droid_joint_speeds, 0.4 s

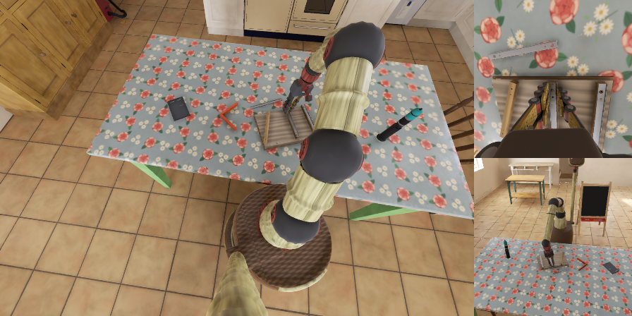R joints 34 30 30 77 13 49 -37, 569 -306 805, 2 18 -98, -9 -98 -18, 18. Torso joints 155. Base. Camera 34 168 1623, 38 -13 -92, -31 -95 0

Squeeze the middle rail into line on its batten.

[0.00, 0.00, 0.00, 0.00, 0.00, 0.00, 0.00, 0.90, 0.000, 0.000, 0.000, 0.000]
